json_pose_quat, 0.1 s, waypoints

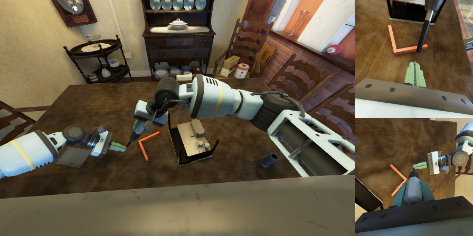R 425 124 243, 0 57 -82, 0 82 57, 33. L 427 257 70, 0 -72 -69, -100 0 0, 2. Base. Camera 142 -5 633, 64 -4 -77, -6 -100 0
{"right": {"position": [0.425, 0.124, 0.243], "rotation": [0.001, 0.000, -0.954, -0.298], "gripper": 0.033}, "left": {"position": [0.427, 0.257, 0.070], "rotation": [0.277, 0.651, -0.651, 0.276], "gripper": 0.002}, "base": [0.000, 0.000, 0.000]}

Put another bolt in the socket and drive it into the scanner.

{"right": {"position": [0.425, 0.131, 0.234], "rotation": [0.002, 0.001, -0.955, -0.298], "gripper": 0.023}, "left": {"position": [0.427, 0.257, 0.071], "rotation": [0.277, 0.649, -0.652, 0.277], "gripper": 0.000}}
